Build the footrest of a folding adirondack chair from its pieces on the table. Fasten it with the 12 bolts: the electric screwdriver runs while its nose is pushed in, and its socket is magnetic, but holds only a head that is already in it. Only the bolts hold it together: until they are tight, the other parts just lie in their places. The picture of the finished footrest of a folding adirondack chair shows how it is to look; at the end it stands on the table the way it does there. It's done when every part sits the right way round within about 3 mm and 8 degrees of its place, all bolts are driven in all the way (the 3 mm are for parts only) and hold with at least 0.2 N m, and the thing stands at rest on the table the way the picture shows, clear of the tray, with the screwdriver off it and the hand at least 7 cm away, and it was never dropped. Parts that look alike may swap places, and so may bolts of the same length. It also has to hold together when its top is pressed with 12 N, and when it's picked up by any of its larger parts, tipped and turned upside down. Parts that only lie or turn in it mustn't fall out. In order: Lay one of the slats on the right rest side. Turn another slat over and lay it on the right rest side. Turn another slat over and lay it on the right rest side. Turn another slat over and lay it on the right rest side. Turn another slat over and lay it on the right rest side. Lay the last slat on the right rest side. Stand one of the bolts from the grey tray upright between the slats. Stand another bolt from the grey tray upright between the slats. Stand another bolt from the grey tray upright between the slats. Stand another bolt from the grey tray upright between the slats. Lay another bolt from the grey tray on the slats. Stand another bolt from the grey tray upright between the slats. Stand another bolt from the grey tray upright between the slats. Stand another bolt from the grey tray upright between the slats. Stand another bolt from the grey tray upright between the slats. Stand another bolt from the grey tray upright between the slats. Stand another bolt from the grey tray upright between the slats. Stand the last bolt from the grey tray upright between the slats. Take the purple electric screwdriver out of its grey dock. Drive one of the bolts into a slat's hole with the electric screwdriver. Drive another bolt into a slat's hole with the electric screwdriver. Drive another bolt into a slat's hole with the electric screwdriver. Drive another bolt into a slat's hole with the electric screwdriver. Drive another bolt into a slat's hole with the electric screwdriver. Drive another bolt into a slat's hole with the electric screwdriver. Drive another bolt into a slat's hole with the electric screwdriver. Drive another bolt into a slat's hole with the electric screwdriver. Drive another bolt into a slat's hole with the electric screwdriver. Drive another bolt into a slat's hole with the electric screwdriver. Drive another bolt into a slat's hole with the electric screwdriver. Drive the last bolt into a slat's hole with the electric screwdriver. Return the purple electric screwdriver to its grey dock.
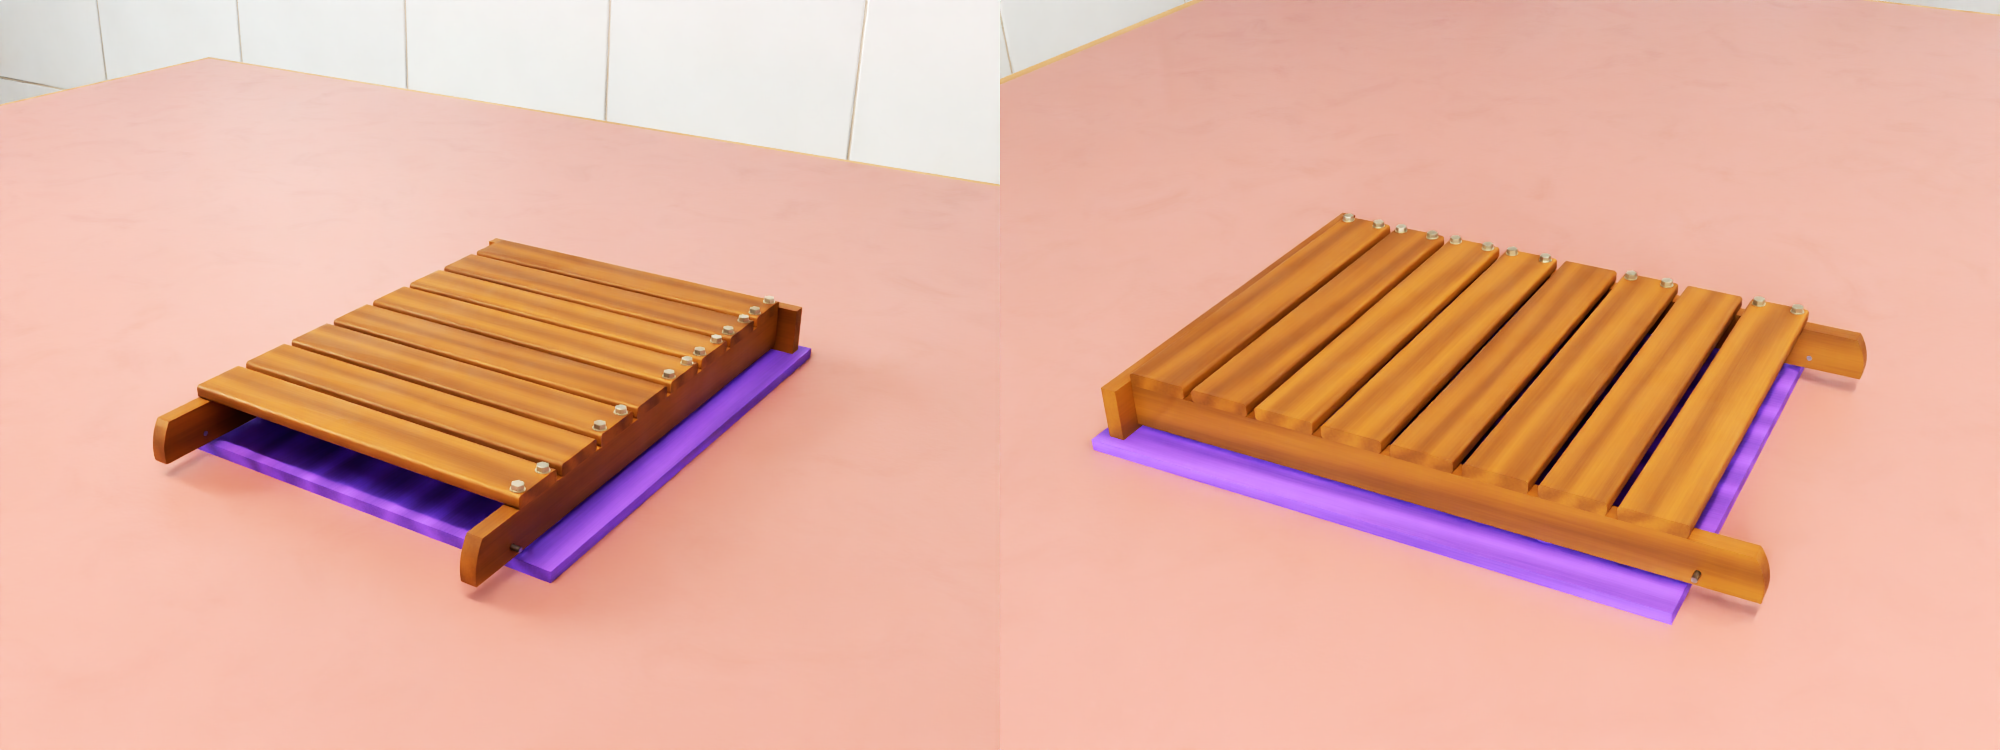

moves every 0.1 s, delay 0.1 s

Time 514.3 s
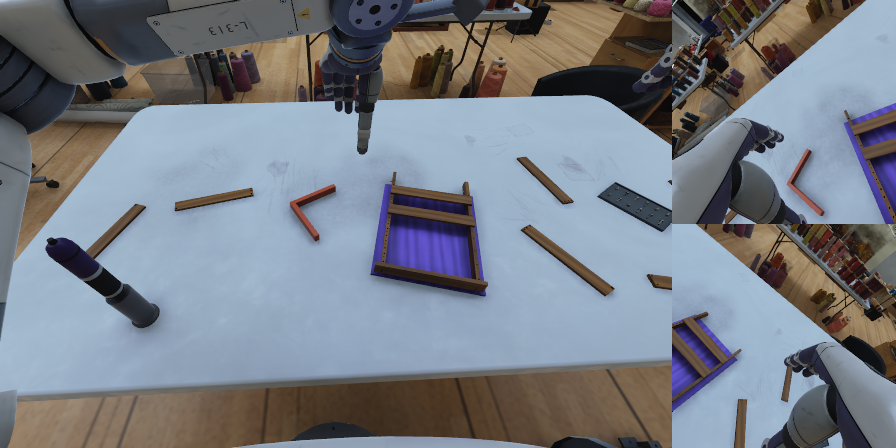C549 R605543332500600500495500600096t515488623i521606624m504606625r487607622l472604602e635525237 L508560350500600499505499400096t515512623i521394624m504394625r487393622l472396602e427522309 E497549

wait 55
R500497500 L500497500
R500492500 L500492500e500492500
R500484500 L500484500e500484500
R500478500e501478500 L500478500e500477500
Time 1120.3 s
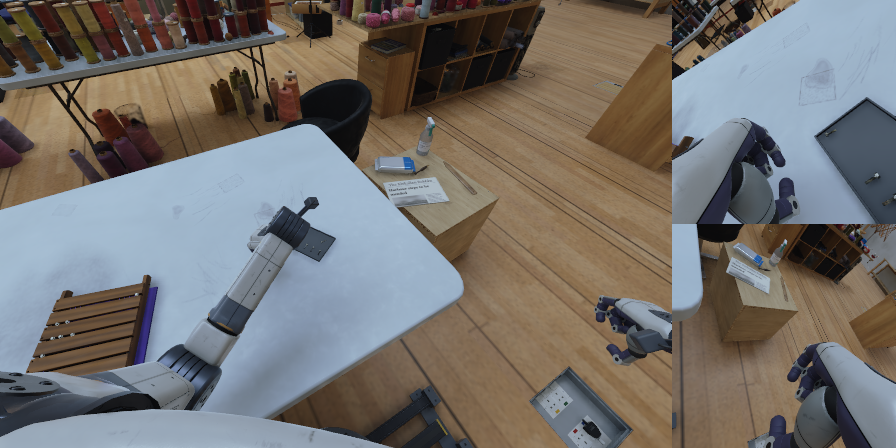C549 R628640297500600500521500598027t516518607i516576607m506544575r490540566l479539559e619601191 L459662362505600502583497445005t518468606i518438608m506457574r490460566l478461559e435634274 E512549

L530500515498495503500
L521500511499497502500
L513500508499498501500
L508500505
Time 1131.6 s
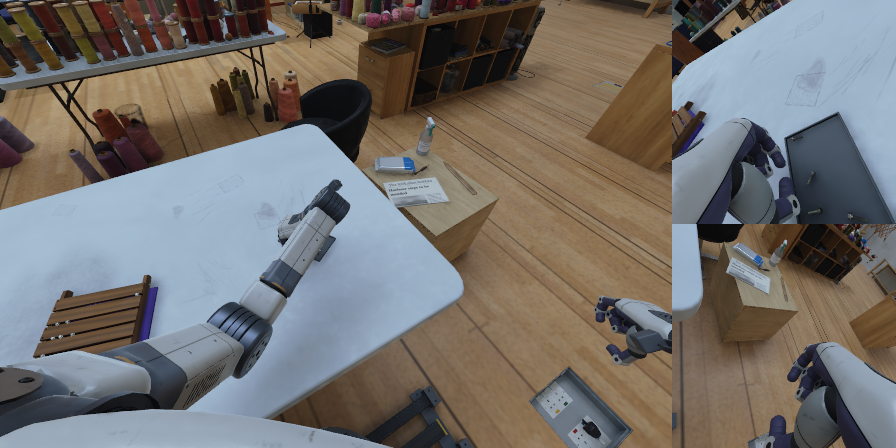C549 R628641297500600500521500598027t516518607i516576607m506544575r490540566l479539559e619601191 L472665371499600500597500477003t518466606i518440607m506457574r490459565l479461559e459623293 E512549

L506507506500479501500t500495498m500500497r500500497l501500497e510477526
L504506505500482501500t499502502i499498502m500500499r500501500l501500500e508479522
L504506504500486501500m500500502r500500502l500500502
L502507503500491500500r500500502l500500502
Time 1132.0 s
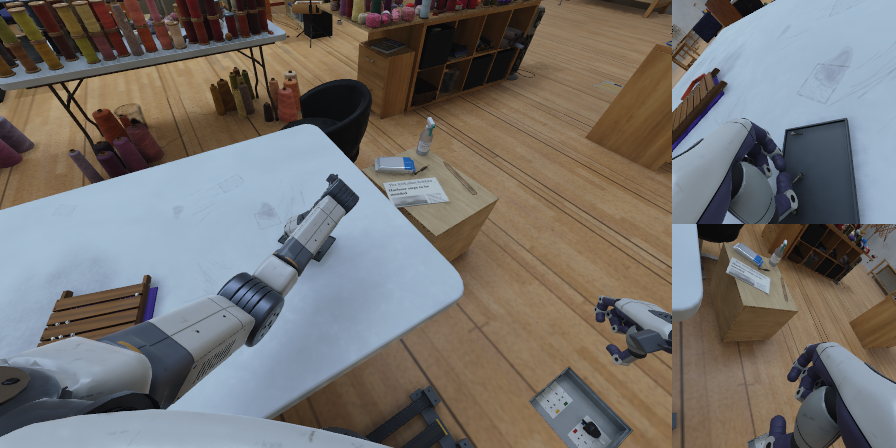C549 R628641297500600500521500598027t516518607i516576607m506544575r490540566l479539559e619601191 L474668374497600499600503504000t518463605i519442607m506457571r490460563l479461557e463615302 E512549

L502510502t500501501m500500502r500500502l500500502e502493507
L500511500500499500500m500499502l500500501
L500510500
L500507500e497498503
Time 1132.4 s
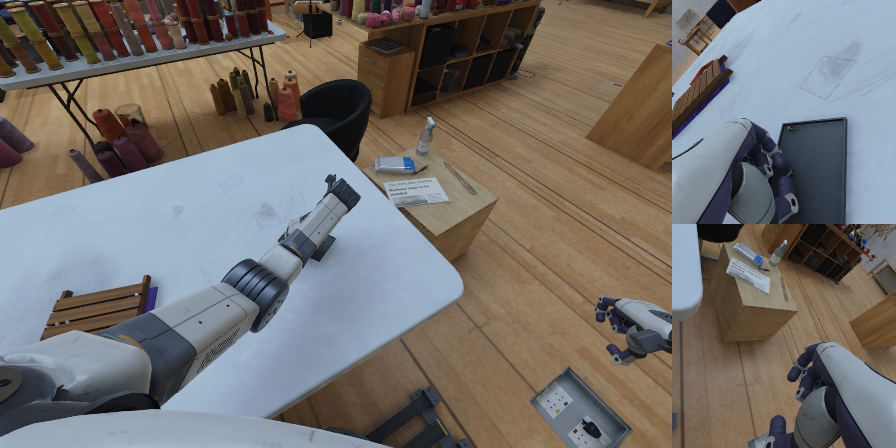C549 R628640297500600500521500598027t516518607i516576607m506544575r490540566l479539559e619601191 L475671374497600499599503510002t517466607i518440608m506457574r490460566l479461560e464613304 E512549

L500505501t500498500i500503500
L499504501t500498499i500502499
Lt501496498i501504498m500500498r500500498l500500498
Lt501494497i501505497m500500497r500500497
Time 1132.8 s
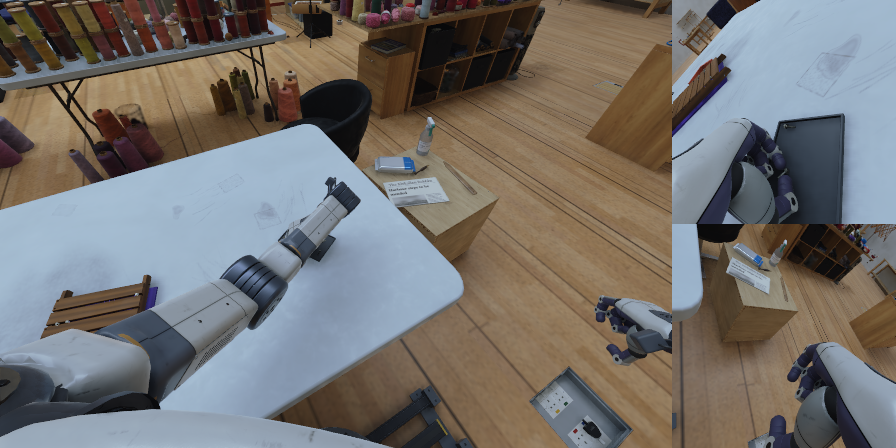C549 R628640297500600500521500598027t516518607i516576607m506544575r490540566l479539559e619601191 L475673375497600499599503510000t517464606i518442607m506456574r490460566l479461560e463612305 E512549

Lm500500497l501500497
L501501500m500500497r500500497
L501501499i500502500m500500497r500500497l501499497e497498502
Lt500498500i500503500m500500497
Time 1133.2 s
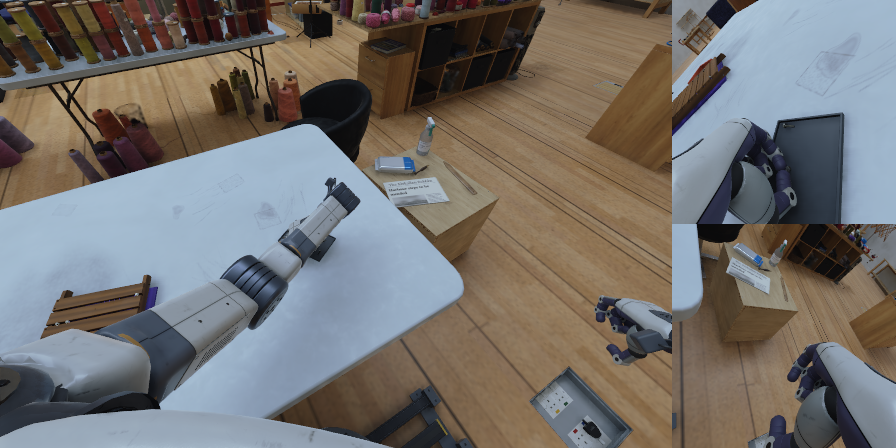C549 R628640297500600500521500598027t516518607i516576607m506544575r490540566l479539559e619601191 L475673374497600499599503510000t518460604i519445605m506456571r490460562l479461557e463612305 E512549

Lm500500497r500500497l500500498
Lt500497499i500503499m500500497l500500498
Lt500496499i501504499m500500497r500499497l500500498
L500500500m500500497l500499498
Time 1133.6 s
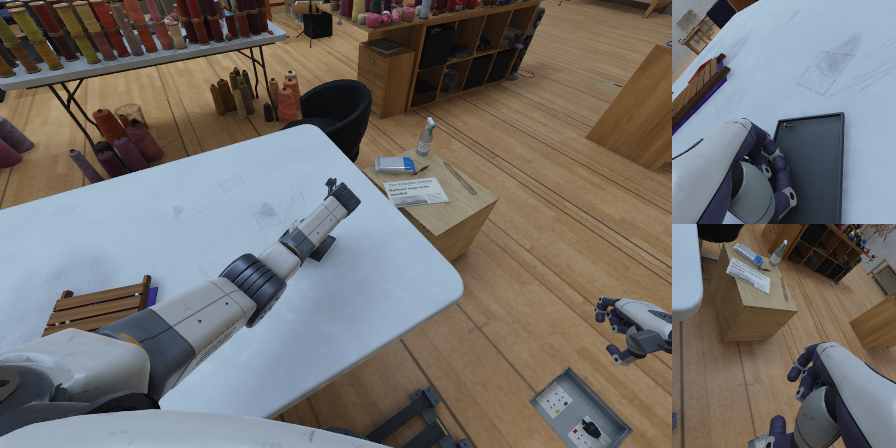C549 R628641297500600500521500598027t516518607i516576607m506544575r490540566l479539559e619601191 L475673374497600499599503510000t518460605i519446606m507456567r490460559l479460554e462612306 E512549

L500497500
L500495500t500495498i500505498m500499498r499499499l500499499e495500502
L500492500
L500491500i501505497r500499499l500499499
